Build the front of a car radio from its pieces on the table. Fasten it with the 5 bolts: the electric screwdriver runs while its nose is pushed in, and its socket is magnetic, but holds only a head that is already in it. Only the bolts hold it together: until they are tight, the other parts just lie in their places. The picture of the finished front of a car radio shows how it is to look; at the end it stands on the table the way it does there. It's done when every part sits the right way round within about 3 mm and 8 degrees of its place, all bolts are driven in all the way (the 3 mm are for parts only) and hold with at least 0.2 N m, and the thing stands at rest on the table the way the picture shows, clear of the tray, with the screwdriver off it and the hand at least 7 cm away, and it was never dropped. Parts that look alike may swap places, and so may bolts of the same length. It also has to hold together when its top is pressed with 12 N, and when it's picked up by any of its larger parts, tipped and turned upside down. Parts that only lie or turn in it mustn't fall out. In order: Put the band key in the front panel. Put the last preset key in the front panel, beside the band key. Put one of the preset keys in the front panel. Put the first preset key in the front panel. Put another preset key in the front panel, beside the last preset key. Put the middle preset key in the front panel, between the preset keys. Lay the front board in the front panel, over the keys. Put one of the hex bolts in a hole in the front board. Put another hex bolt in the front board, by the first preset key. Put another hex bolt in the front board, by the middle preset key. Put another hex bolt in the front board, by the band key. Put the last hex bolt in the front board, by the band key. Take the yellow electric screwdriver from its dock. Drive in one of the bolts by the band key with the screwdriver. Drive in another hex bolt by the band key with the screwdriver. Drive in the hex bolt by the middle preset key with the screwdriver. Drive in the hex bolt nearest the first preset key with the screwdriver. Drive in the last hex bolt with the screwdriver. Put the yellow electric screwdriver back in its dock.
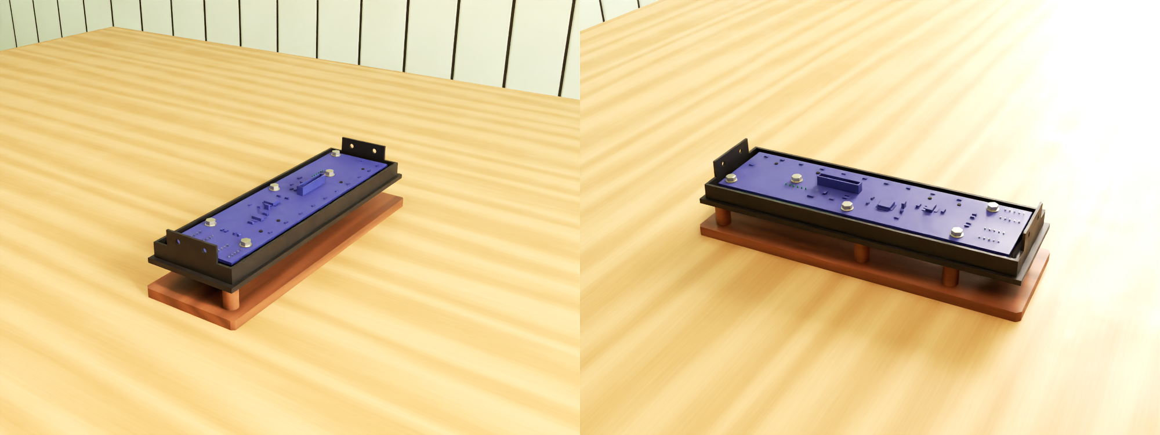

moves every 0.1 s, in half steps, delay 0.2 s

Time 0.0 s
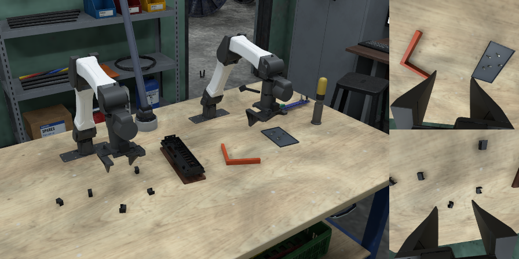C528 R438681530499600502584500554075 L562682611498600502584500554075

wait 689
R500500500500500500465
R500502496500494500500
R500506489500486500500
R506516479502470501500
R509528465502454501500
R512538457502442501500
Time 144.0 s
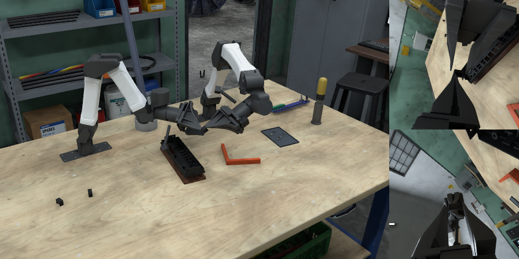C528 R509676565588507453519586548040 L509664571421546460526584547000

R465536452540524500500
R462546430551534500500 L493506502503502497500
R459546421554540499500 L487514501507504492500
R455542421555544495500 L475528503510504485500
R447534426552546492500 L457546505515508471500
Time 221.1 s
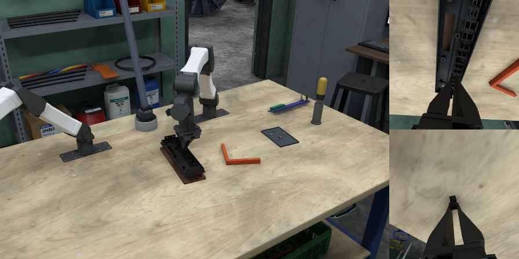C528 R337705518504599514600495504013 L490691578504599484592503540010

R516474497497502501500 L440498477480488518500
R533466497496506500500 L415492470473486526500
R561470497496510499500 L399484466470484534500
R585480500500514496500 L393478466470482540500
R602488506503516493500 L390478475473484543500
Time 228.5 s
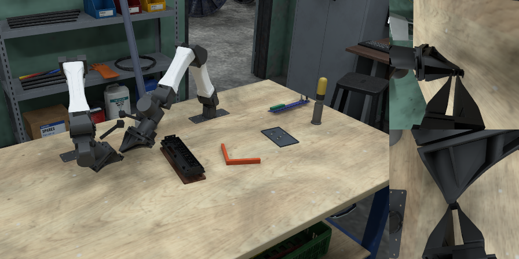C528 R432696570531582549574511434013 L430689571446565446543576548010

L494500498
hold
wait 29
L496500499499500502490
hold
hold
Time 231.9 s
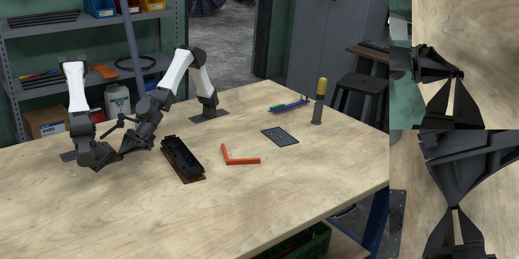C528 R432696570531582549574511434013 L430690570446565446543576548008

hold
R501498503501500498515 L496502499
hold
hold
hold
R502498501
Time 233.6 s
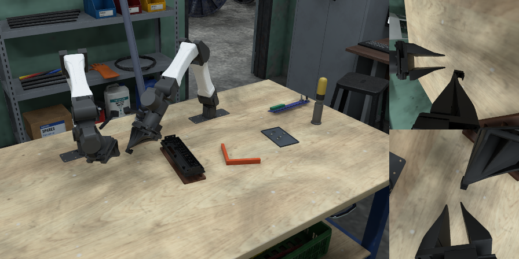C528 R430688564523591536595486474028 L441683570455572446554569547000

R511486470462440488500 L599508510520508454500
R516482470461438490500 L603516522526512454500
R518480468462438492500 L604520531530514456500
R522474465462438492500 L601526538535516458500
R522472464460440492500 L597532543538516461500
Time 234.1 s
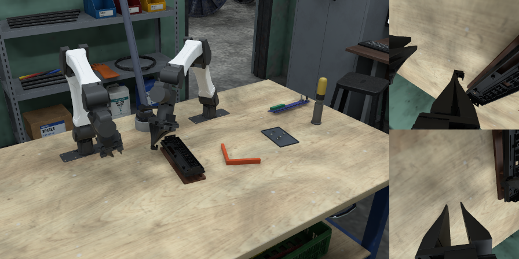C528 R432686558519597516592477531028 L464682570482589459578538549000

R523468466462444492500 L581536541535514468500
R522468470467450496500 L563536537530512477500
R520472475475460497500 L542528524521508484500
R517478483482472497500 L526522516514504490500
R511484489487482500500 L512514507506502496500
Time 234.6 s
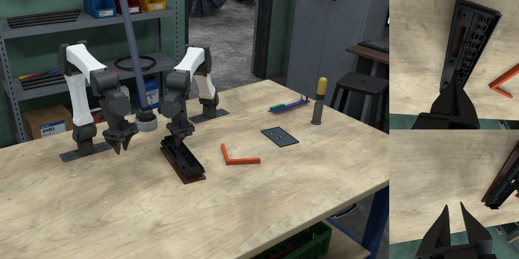C528 R437680550521598496564489576028 L485690580508599487590499543000

R507490492490490498500 L506512502
R506492496494494498500
hold
hold
hold
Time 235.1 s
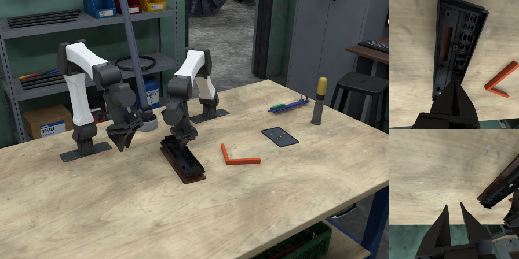C528 R440677547523597490551496586028 L488693583511599493591493541000

R500498500 L504500500
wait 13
L504504500
L504508500
L504512501
L504512500
L506512500
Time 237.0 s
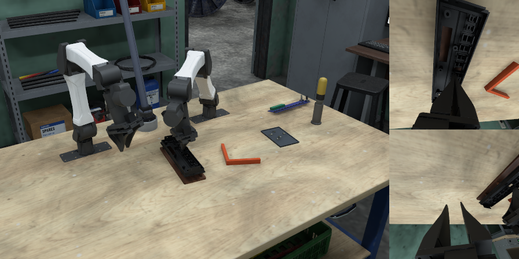C528 R440676547523597490551497586028 L488695583511599493591493541000

L503508499
L498504499
L494500500500500500500
L491500501
L487502501
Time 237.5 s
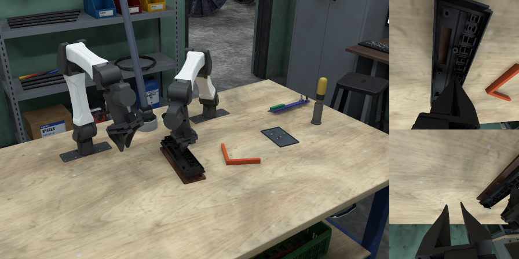C528 R440676547523597490551497586028 L488697583511599493591492541000

L492506499503500503500
L499510497505500508500
L501512498507500511500
L501510498507500515500
L503508499509500516500
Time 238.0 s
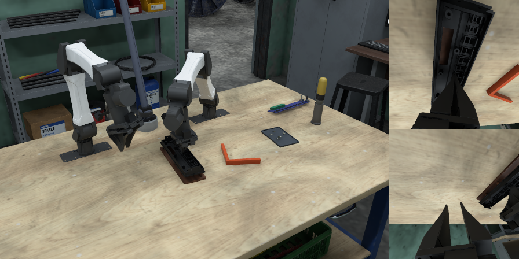C528 R440676547523597490551497586028 L488698583509599495591494541000

L503508497509500516500
L503506497504500512500
hold
hold
hold
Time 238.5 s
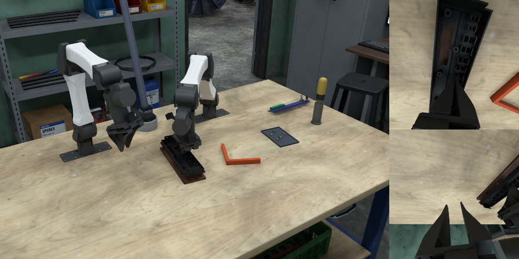C528 R440676547523597490551497586028 L488699582497600500591503541000

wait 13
L500504500502500501514
L500504500502500501508
hold
hold
hold
L503500499
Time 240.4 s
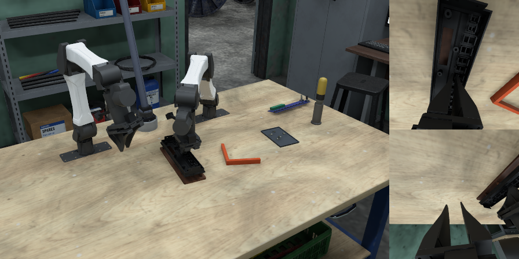C528 R440676547523597490551497586028 L488699583497600500591502541006

L503494499
L501480498
L503466499
L503464497
L502472501
L502482501
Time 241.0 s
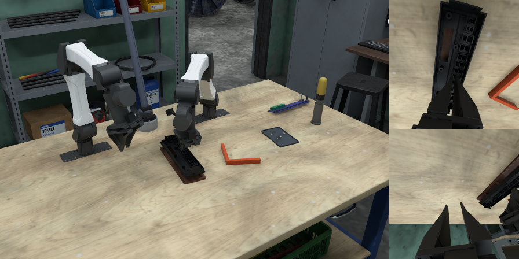C528 R440676547523597490551497586028 L489694582497600500591502541006

hold
hold
hold
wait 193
L502498501500500500536
L510488497496500500500
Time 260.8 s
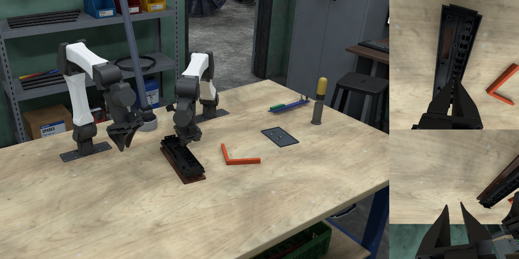C528 R440676547523597490551497586028 L489690582497600500591502541006

L520472493491496501500
L535444486484492503500
L548420482477488504500
L555406484471486504500
L561406491471486504500
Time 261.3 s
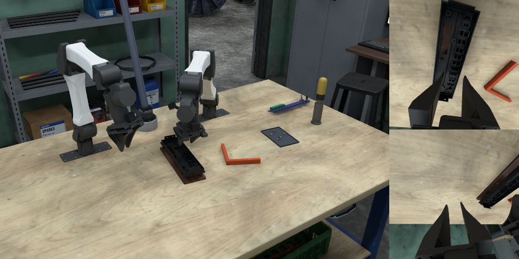C528 R440676547523597490551497586028 L494684580496600493589506544042

L572418495473484503500
L584442498480482501500
L596464500485478499500
L604480503490476498500
L605490510492476499500
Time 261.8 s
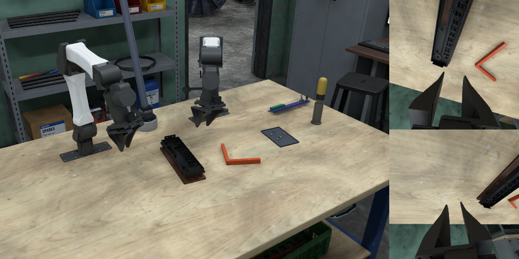C528 R440676547523597490551497586028 L509666578496596473583518553042

L608492513492474499500
L610492520492474499500
L612494525490474498500
L611498533493474497500
L611500540493474497500
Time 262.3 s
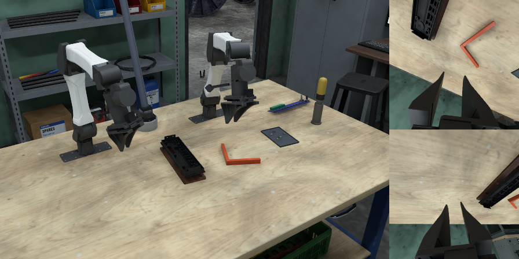C528 R440676547523597490551497586028 L536664580505594467570521569042

L605498544493474497500
L602498551493474495500
L597496556493474495500
L594498561493474495500
L590498566493474495500
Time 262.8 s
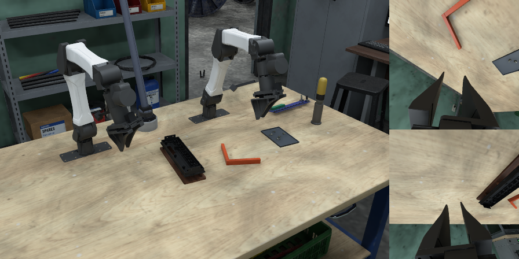C528 R440676547523597490551497586028 L563664589516592464553523582042

L586500571493474495500
L582500578494472493500
L579500581496472494500
L575502586496474494500
L570502586496474494500
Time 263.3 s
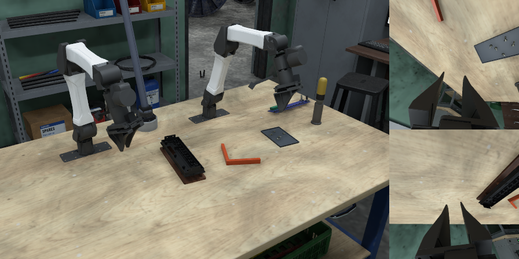C528 R440676547523597490551497586028 L588665608530589465531525591042

L562502592497474492500
L558502597497472492500
L551502603497472492500
L546502605497472492500
L541502607498474493500
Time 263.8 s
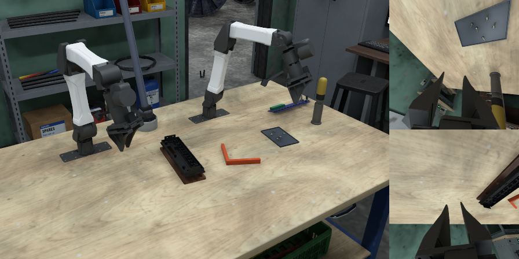C528 R440676547523597490551497586028 L603666628541586471513526596042

L537502610498474493500
L532502615499472491500
L523502615499472491500
L514502616501472492500
L508504616501472492500
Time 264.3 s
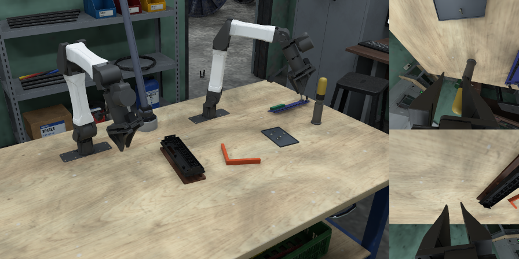C528 R440676547523597490551497586028 L614667655553583481491527596042

L499506615501472492500
L493512609502474494500
L489530603500476500500
L486550589500478506500
L481574574498482512500
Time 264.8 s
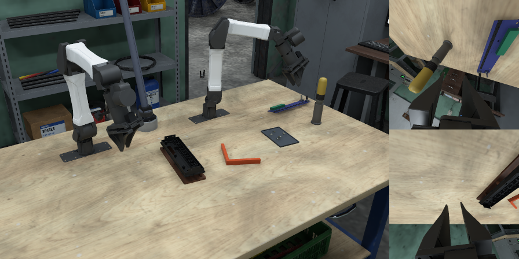C528 R440676547523597490551497586028 L615669686561579498468527591042

L477588560496484516500
L475592548495486519500
L477580538496488518500
L481560529497492514500
L483542522498494510500
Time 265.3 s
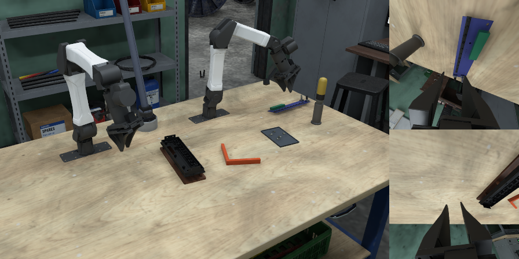C528 R440676547523597490551497586028 L611685701552585504453525585042

L488528515
L492520510499498504500
hold
hold
hold
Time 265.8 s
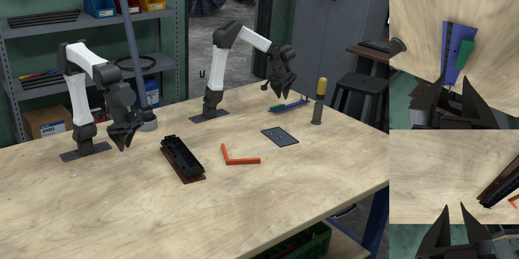C528 R440676547523597490551497586028 L608695706546589505447523582042

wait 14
L499506502
L499510502
L499516502
L500526504
L500532504
L500536504
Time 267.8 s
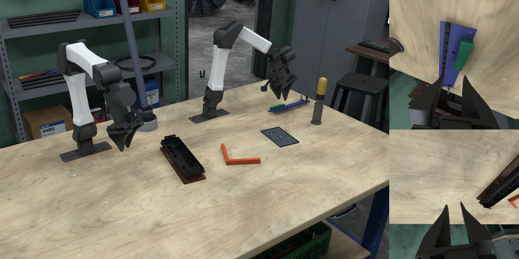C528 R440676547523597490551497586028 L608697706546589505447523582042

L501532503
L501526503
L501518503
hold
hold
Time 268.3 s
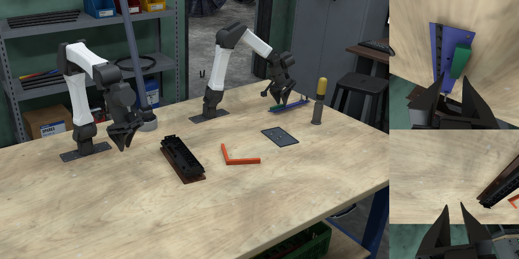C528 R440676547523597490551497586028 L608704707545589505447522582042

L498504499
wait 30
L498504499499500502460
L498504499499500502460
L499504502500500500468
L499502502
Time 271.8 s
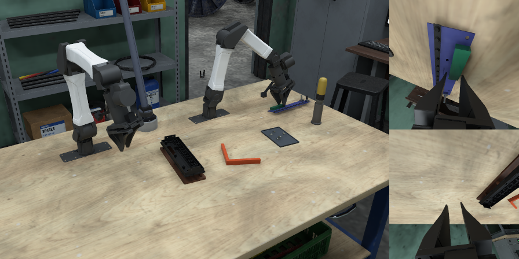C528 R440676547523597490551497586028 L608704707545589505447522582021

R507500498499502497503 L501498503
R521504495500506494500 L504490501501500498500
R546508492503514486495 L507474503501500496500
R574516490506522479500 L511454500501500492500
R598518490509528471500 L519430501503500486500
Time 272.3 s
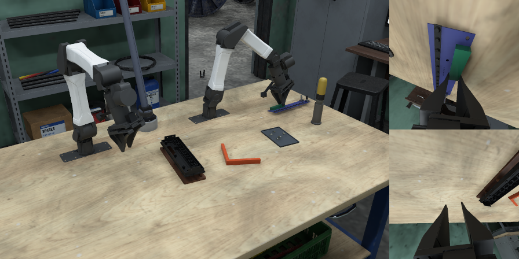C528 R442677547526596489553495584031 L608704707545589505447522582021

R614516494513530466500 L529410496504502478500
R618514498515530465500 L536394496504502472500
R623514503520530465500 L536378490505502465500
R621512509523528466500 L532370482503504463500
R621508514526526465500 L527366478504504461500
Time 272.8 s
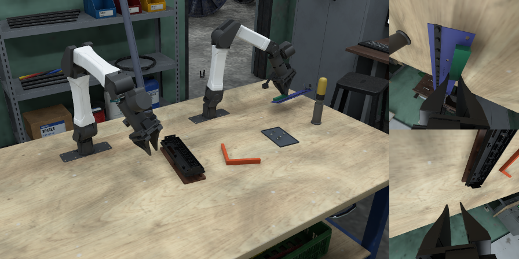C528 R470680545549586490569468565026 L612685705556583506451527583021

R623504519530524464500 L520364475504504461500
R619502524532520465500 L512364473504506461500
R619498530538518467500 L507364471503506458500
R617494536542516467500 L501364468503506458500
R614488543547514466500 L498370461500508461500
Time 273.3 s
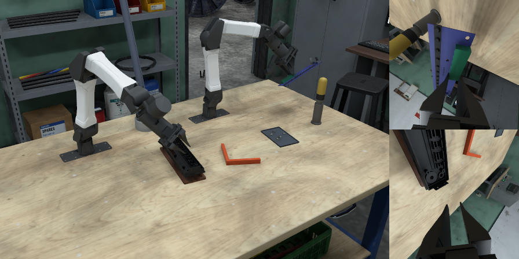C528 R497681549570572497566437541026 L615660700574567506461535585021

R608486554551510468500 L500384449494512464500
R602482564554506471500 L503410435489516468500
R598482575559502473500 L508434416483522472500
R587480580562496478500 L513450404479526477500
R569484577558492483500 L510460399475528480500
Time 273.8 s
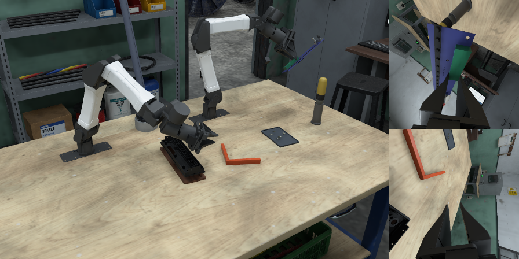C528 R524677561587548515548412502026 L613639688587549496478547585021

R552484567550490487500 L504462399474528484500
R533490553538490491500 L496462398474530484500
R520494537526492495500 L489462398473530486500
R512498524514494497500 L484462400473530488500
R507498515509496499500 L481462403475532488500
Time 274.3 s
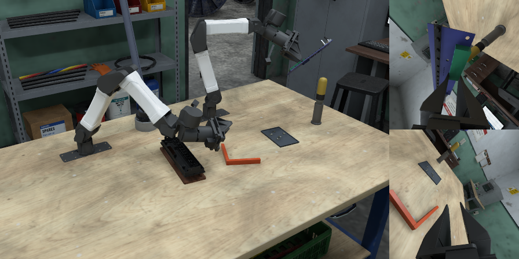C528 R537673577590526536538414467026 L613635664586539466501565576021

L477464404474532490500
L468464404475532493500
L459462410475532493500
L450460413475534493500
L445462419476534495500
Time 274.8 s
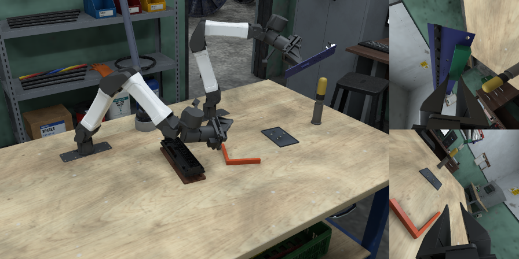C528 R538672579589523539539416463026 L607633641573530439517579558021

L440464422477534498500
L436466427477534500500
L434468430478534500500
L431470433478536500500
L427470438480534501500
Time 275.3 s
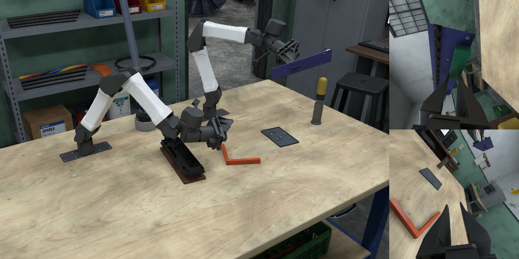C528 R538672579589523539539416463026 L591629620549519415526590535021

L423470443482534504500
L419470448483536504500
L419472454483536504500
L416474462483536504500
L416476468485536505500
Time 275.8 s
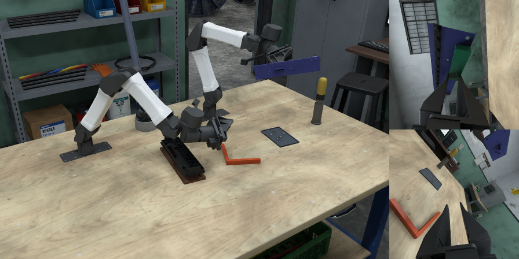C528 R538672579589523539539416463026 L575627608524512404524595518021

L414476474487538506500
L412476478489538507500
L419486482490534509500
L432504483494530511500
L451530482501526515500
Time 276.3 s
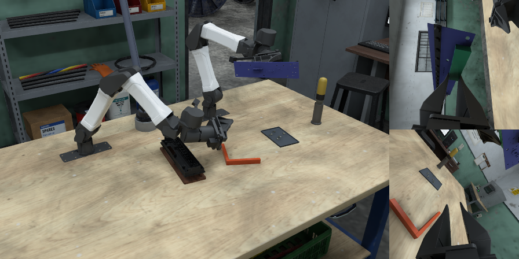C528 R538672579589523539539416463026 L555625601493506400517598504021

L472558477507522520500
L488582474512516524500
L491596478515514527500
L489600483515512527500
L485596490516512525500
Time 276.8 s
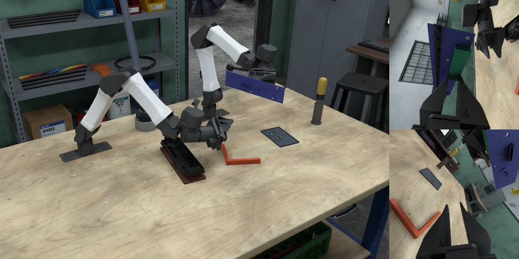C528 R538672579589523539539416463026 L547641595474510404498599510021

L481590495516512525500
L477578498515512523500
L477562498512512519500
L480544501507510515500
L486524503501506509500
